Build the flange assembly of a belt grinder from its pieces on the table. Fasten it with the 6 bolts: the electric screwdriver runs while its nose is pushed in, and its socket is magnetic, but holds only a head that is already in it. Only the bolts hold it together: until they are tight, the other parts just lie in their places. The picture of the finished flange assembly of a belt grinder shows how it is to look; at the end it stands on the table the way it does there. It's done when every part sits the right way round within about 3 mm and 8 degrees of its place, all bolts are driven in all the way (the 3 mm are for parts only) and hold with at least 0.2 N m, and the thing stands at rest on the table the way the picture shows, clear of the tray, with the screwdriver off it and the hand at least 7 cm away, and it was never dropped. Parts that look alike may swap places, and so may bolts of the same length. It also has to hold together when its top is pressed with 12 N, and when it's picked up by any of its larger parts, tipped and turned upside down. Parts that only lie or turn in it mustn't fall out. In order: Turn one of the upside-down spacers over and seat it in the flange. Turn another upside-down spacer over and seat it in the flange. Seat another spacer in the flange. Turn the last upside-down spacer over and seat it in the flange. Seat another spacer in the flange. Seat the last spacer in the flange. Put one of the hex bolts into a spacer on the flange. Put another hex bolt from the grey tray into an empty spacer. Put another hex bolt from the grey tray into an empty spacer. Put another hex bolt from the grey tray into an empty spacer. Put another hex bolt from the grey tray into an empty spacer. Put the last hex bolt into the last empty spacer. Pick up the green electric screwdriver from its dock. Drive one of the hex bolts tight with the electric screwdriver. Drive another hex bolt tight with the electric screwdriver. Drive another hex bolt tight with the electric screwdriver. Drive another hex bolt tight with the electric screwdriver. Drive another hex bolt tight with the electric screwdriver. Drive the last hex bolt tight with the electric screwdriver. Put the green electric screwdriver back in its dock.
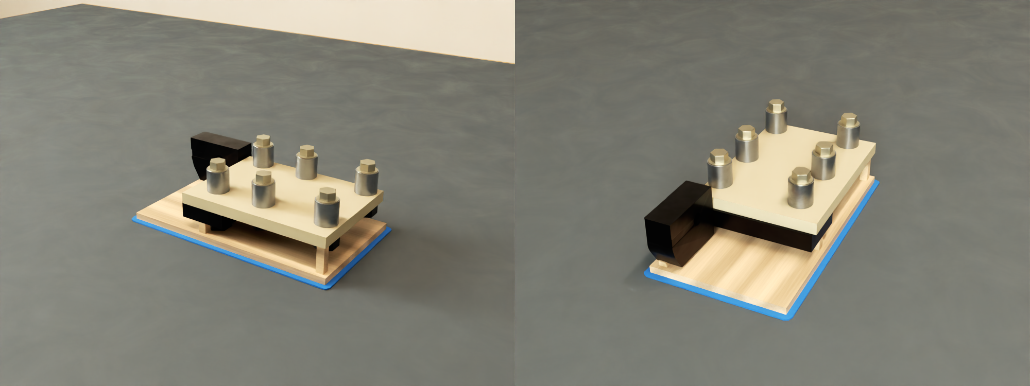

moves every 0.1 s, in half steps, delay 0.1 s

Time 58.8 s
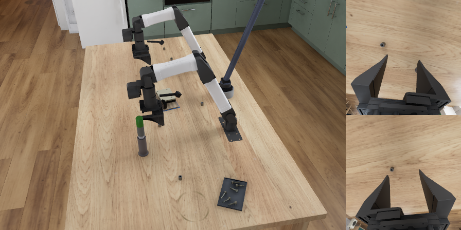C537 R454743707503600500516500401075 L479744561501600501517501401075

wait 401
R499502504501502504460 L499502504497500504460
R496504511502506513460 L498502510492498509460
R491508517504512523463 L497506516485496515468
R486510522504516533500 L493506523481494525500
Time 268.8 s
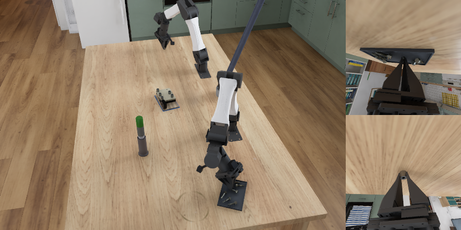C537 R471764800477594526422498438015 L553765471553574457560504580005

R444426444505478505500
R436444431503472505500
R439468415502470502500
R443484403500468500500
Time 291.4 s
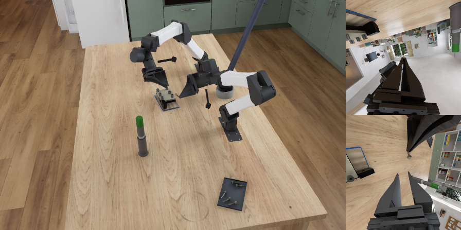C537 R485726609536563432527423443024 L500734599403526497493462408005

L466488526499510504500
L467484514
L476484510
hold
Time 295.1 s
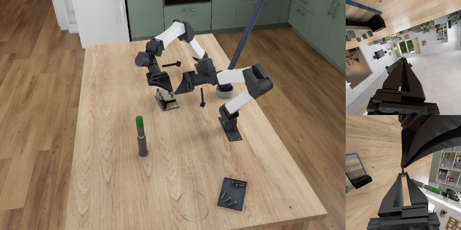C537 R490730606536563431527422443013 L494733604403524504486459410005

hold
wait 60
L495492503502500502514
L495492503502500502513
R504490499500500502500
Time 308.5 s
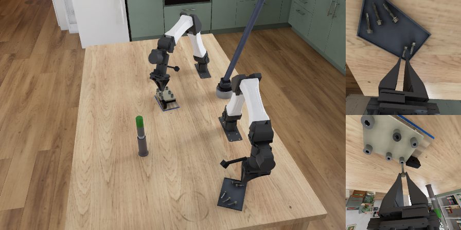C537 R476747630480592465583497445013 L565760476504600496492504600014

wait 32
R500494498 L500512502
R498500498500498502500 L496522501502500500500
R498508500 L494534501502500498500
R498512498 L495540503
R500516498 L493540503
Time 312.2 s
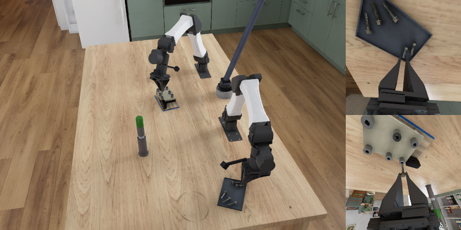C537 R476747630480592465584497445013 L565762476504600496492504600014

R498512500 L495530503
R500512500 L498522502
R500510498 L498516502
R498510500
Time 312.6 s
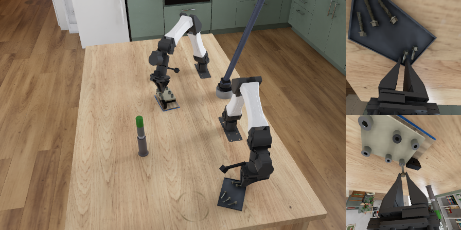C537 R476749629480591465584497445013 L565766476504600496492504600014

hold
R500508500
R500508500 L497512504504500501487
hold
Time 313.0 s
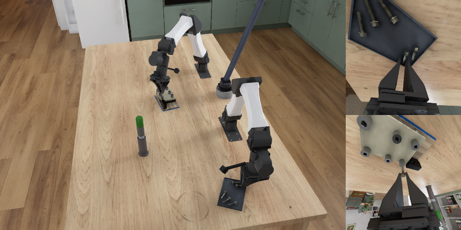C537 R476750629480591464584497445013 L565767476504600496492504600014

L497510504
hold
hold
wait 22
R498514502
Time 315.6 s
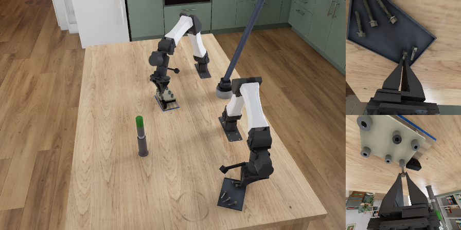C537 R476750629480591464584497445013 L564767476504600497492503600004

R496526501502500498500
R498530502
R498528500
R500524502
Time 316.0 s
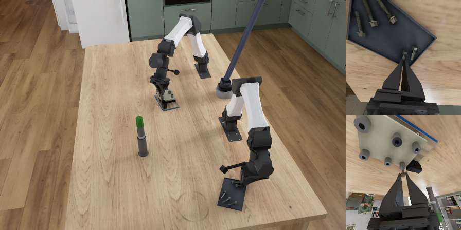C537 R475753629480592465584497445013 L564767476504600497492503600005

R500522502
R500520502
hold
hold
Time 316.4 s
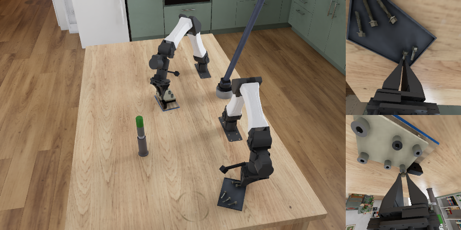C537 R475755629480591465584497445013 L564767476504600497492503600004

hold
hold
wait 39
R500512502502500500514 L498506502
R500512502502500500509 L496480499500500500500
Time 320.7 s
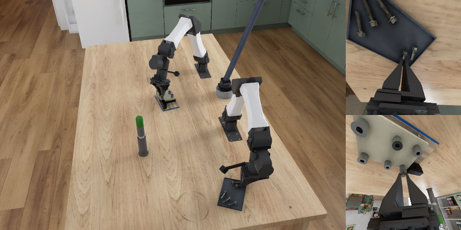C537 R475755629480591465584497445013 L564767476504600497492503600004

R498510502 L493452503498502502500
L479438522501512504500
R498504500 L462440548504522509500
R503478494498498500500 L449452563506528513500
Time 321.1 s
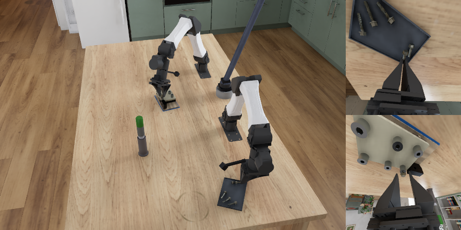C537 R476755629480591465584498445023 L562761480502600500496500600005

R507448483494498499500 L445466575505532515500
R511446453484496497500 L447478585509534516500
R520464420474492495500 L448484592511536518500
R530484400467488492500 L449488594511534518500
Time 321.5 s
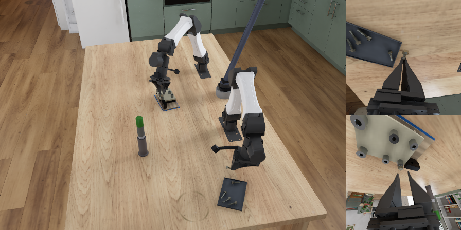C537 R477749626481590461584495446022 L554755492494600505514496599005

R537494393465484489500 L449488594511534518500
R541494394466482487500 L453488597510536520500
R545494395466482487500 L459488598508534520500
R552492398464482487500 L464488603508534522500
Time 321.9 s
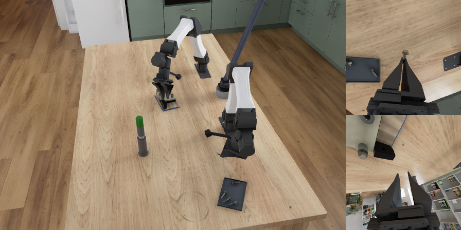C537 R483746608491580441588479458022 L545754510485598515537492593005

R558488401466480487500 L466488603508534522500
R562484410466478487500 L468490602510534522500
R565486417468476486500 L470490602510532522500
R567486425470474486500 L472492601508530522500
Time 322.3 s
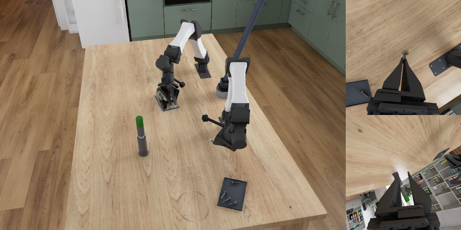C537 R493743590506565424590464476022 L538752529476594525558493581005

R571486430472474486500 L472494601506528522500
R571484436472474486500 L472498592506524520500
R570484442474474489500 L472502580505518515500
R571490449476476489500 L474504562504512511500
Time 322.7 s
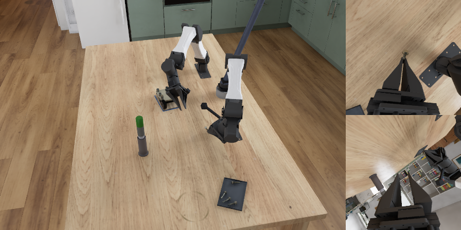C537 R506740577524548416588453499022 L533751547469589534572499569005

R569498450480478490500 L475504544
R555508458487484493500 L481502525
R537518466493492497500 L487502514
R523518476
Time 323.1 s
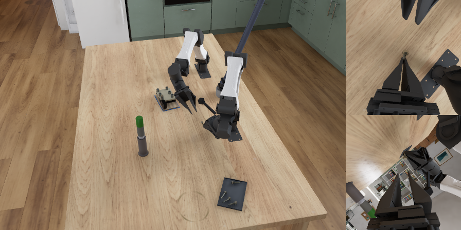C537 R519739568539535415584450518022 L529752556467587537576501565005

R513514484 L497500506
R506508489
hold
hold
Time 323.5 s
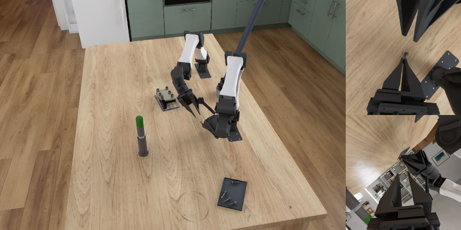C537 R521740566540534415584449519022 L529752557467587537576501565005

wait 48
R502506492
R506512489
R510520482498500500500
R514526478
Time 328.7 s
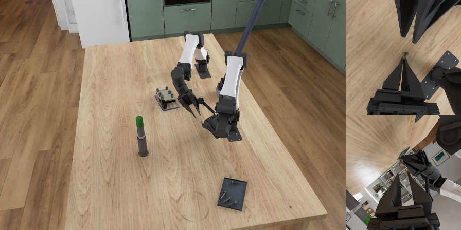C537 R522741565540533415584449519022 L529752557467587537576501565005

R517526477498502500500
R516522479
R512518480
R507514483
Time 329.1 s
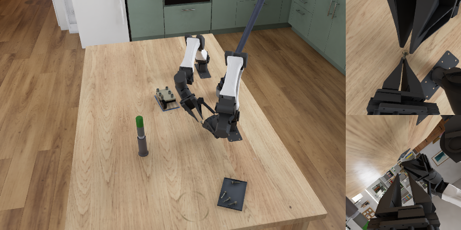C537 R525745562540533414584449519022 L529752557467587537576501565005

R505512487
hold
hold
R503506493500500500486
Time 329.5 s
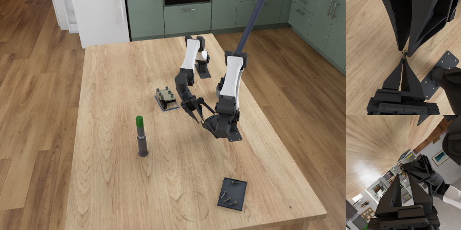C537 R525746561540533414584449519022 L529752557467587537576501565005

hold
hold
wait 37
L497500504502498502514
L497500504502498502513
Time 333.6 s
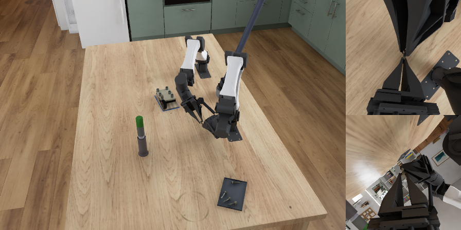C537 R526746561540533414584449520014 L529752557467587537576501565009

hold
L498498502500500500500
hold
L508492489
L522480472498500498500
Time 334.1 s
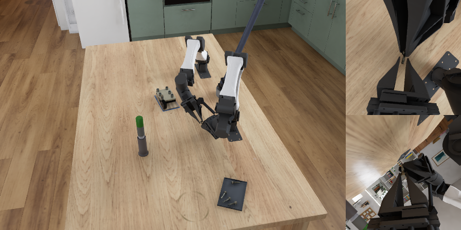C537 R526746561540533414584449520014 L529752557467587537575501566018

L530472453496508499500
L532470439490518500500
R489496506502502500500 L529476436485526501500
R467480522504506503500 L522482437483530503496
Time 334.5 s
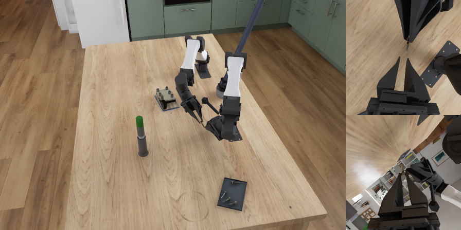C537 R525746561539533414584449519014 L534747547469588535580504560018

R450474539509512506500 L517490446485528503500
R427472551515520509500 L511496455487524502500
R414474555518524510500 L509498463489522502500
R409478558520526512500 L507498465490520500500
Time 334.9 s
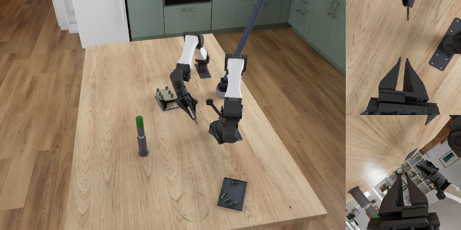C537 R515745568531542414587451507014 L536746538473591531589511544014

R412484566522528512500 L506498456487524502500
R416490573524528513500 L509498445484530501500
R420494584528526512500 L509498432482538501500
R423494591530524512500 L510500429482540501500
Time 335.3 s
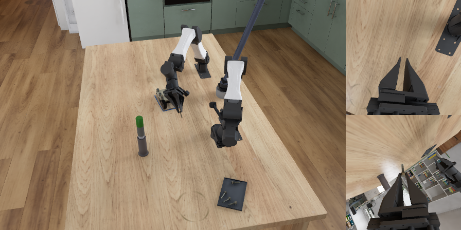C537 R498744580512557418589458484014 L537745529477594527595516527014

R430492598530524512500 L510502429482538501500
R437488602528522512500 L512504429482538501500
R443486607529522510500 L510504427482538499500
R448484608531520510500 L509506424482538499500
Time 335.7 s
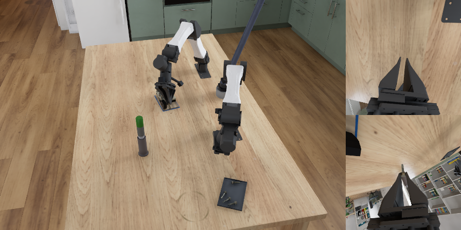C537 R485744598495573431588470463014 L539746515482596520598518500014

R456484612531518508500 L506508426484538499500
R462484613531516508500 L507510424484540497500
R468484610529514508500 L507512424484540497500
R475486609529514506500 L507512424485540495500
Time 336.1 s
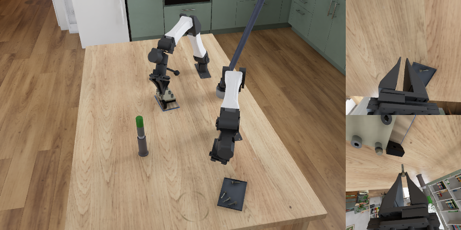C537 R476743619484585449583484447014 L541747500487598512595516473014

R483492601526512505500 L505512423485538495500
R486500591524510505500 L503514421485540495500
R491508568518506503500 L503514423485540493500
R493516537507504503500 L502514425485540493500
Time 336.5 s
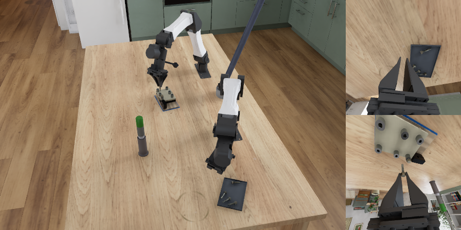C537 R472743636478591466579496439014 L542749486492600504585509449014

R495516515 L501516423487540493500
R497510506 L501518423487538491500
R498502502 L502520425488538489500
L503518433490538490500
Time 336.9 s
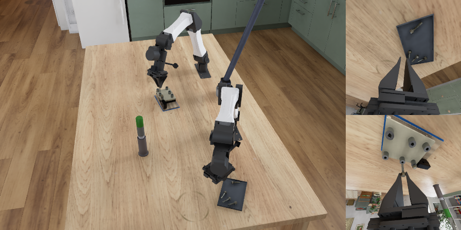C537 R472747639478592468579498439014 L543751469497600494568498426014

L502522439494536491500
L498530447498532489500
L499536461504524491500
L502540478509514494500
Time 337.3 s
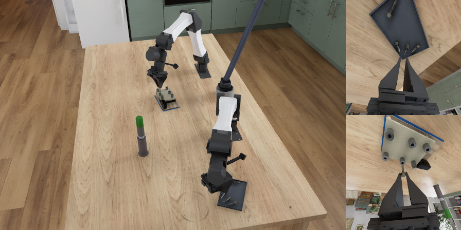C537 R472747639478592468579497438014 L543755459501600491552492415014

L504534491511508496500
L500524498509504498500
L502516500
hold
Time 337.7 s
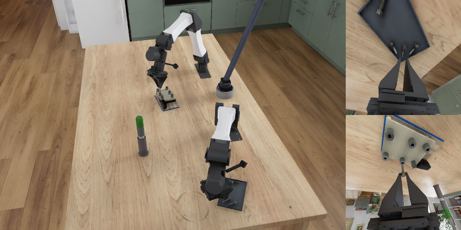C537 R472747639478592468579497438014 L544759457502600495549495413014

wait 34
R498498500 L498512502
R498506500498504500500 L494516501500500500500
R498508500 L498524500
R500510498 L500530502500498500500
R498510500 L498520500
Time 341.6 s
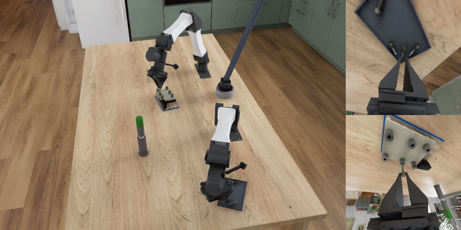C537 R472748639478592468578497438014 L543762457502600496549495413014

R498510502 L498508500
R500508500
R500510498 L496494497
R498510500
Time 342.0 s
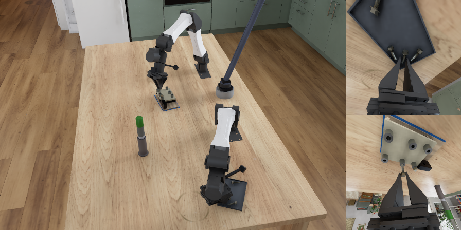C537 R472749638478592467578497438014 L543766458503600496549495413013

hold
R502508500500500500500 L498492498496500501487
hold
hold
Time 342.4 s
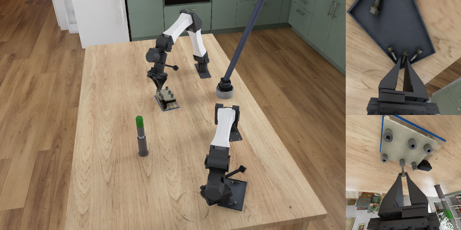C537 R472750638477592467578497438014 L543766458503600496549495413007

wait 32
R498502500
hold
R502510498500500500500
R505520497502500498500
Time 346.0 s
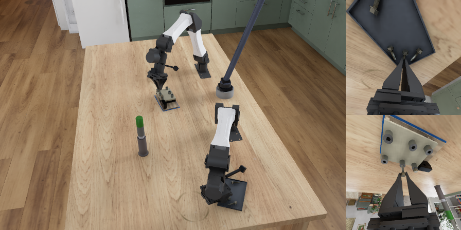C537 R472750639478592467578497437014 L543766458502600495549495413005

R502526498
R503526496
R502526498
R502526498
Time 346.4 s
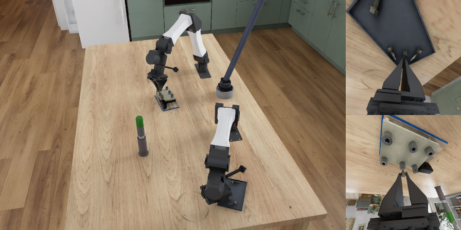C537 R472753638478592467578497438014 L543766458502600495549495413005

hold
hold
hold
hold
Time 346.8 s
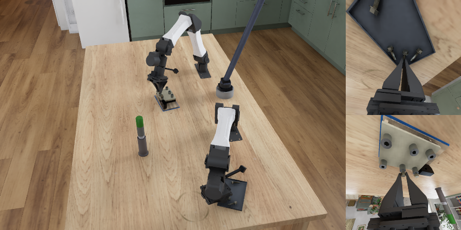C537 R472754638478592468578497438014 L543766458502600495549495413005

hold
hold
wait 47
R502510498500500500514 L498484498496500501500
R502510498500500500509 L496464499492500500500
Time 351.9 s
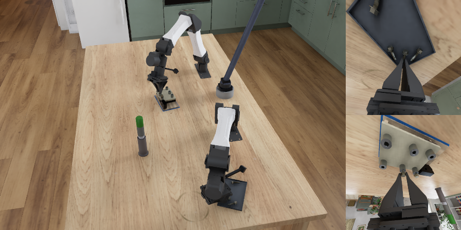C537 R472754638478592468578497438014 L543766458502600495549495413005

L484446509489496506500
L466436528491490513500
R500492498 L447442551498484520500
R501462496500498502500 L436452569506480524500
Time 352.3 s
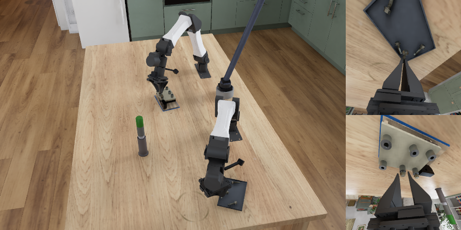C537 R472755638478592468578497438023 L538757463496600492554496416005

R498446479497494507500 L433464581512476523500
R489456449489488514500 L433472585516474521500
R488474424484482519500 L436474587521474520500
R488488412481478523500 L437472592522476521500
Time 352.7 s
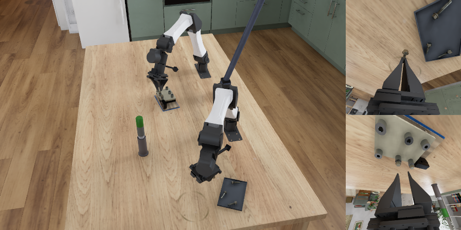C537 R472748633475590463581498442023 L527753476484599500566511425005

R494498407481478523500 L441470594523476519500
R499504408481478523500 L445468595523474517500
R504506405481478523500 L449468594526474515500
R508502406481478525500 L452466592526476513500
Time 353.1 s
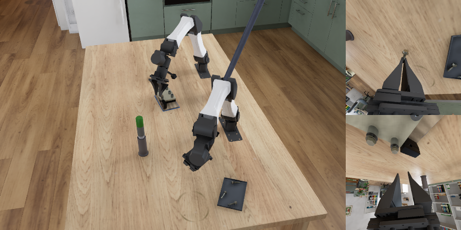C537 R471747615469580448589504454023 L516749494472595513575530441005

R514500407481478525500 L455468593528476514500
R520498406479478524500 L457468596528476512500
R528496408479478522500 L462468592529476510500
R534496411479478522500 L464466589529478508500
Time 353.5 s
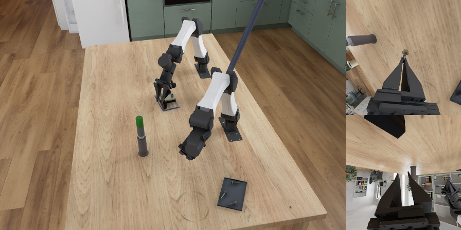C537 R474745597466565432593513466023 L508744511462589525580545461005

R537496413479480522500 L469468586527480507500
R541494416477480524500 L473470586527480507500
R546490419477480522500 L475474585526482505500
R554488423477480522500 L480478582524484505500
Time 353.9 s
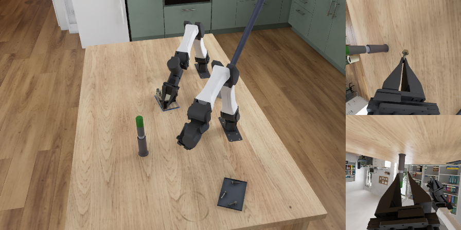C537 R482741581468548418594523476023 L503739528455582536582553482005

R557486427477482522500 L484486570518490503500
R560482430475484522500 L491494555512494502500
R562476435473484521500 L492498539
R564470435472484519500 L495498526
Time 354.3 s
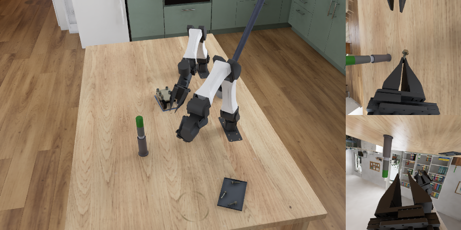C537 R493736567473529408593532482023 L501737540452577541583555493005

R559472438474486517500 L497498516
R552480441477488516500
R537490446481492513500
R513504456
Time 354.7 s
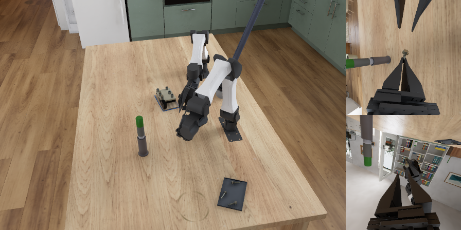C537 R504730556479510403591540485023 L500738542452577541583555493005

R498512467495498503500
R496512477
R496510487500498502500
hold
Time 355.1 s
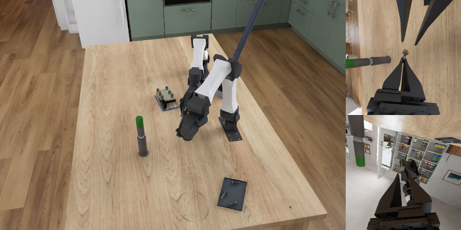C537 R504732551481507402590541485023 L500738542452577541583555493005

R495508495
hold
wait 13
R495510493
R491516484504500501500
